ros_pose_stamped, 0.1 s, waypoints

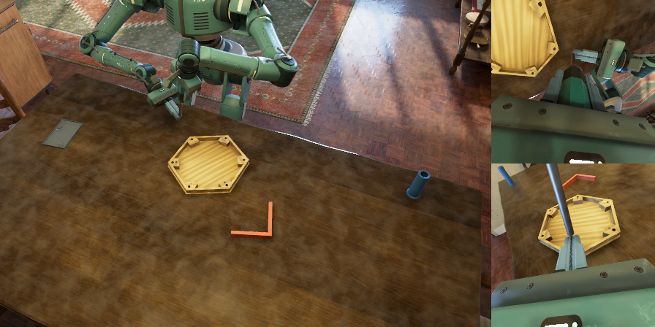R 378 67 132, 38 82 -43, 90 -43 -1, 2. L 406 126 278, -16 -31 -94, -47 -81 35, 34. Base. Camera 1259 702 1111, -59 -24 -77, -38 92 0
right_pose: {position: {x: 0.3778, y: 0.0673, z: 0.1316}, orientation: {x: -0.715, y: -0.452, z: -0.449, w: 0.287}}
right_gripper: {position: 0.0016}
left_pose: {position: {x: 0.4064, y: 0.1256, z: 0.2781}, orientation: {x: 0.950, y: -0.256, z: -0.039, w: 0.173}}
left_gripper: {position: 0.0336}
base: {forward: 0.0000, left: 0.0000, turn_left: 0.000}

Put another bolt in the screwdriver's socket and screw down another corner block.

right_pose: {position: {x: 0.3782, y: 0.0686, z: 0.1359}, orientation: {x: -0.713, y: -0.452, z: -0.452, w: 0.289}}
right_gripper: {position: 0.0000}
left_pose: {position: {x: 0.4059, y: 0.1253, z: 0.2772}, orientation: {x: 0.950, y: -0.256, z: -0.039, w: 0.172}}
left_gripper: {position: 0.0000}
base: {forward: 0.0000, left: 0.0006, turn_left: 0.000}
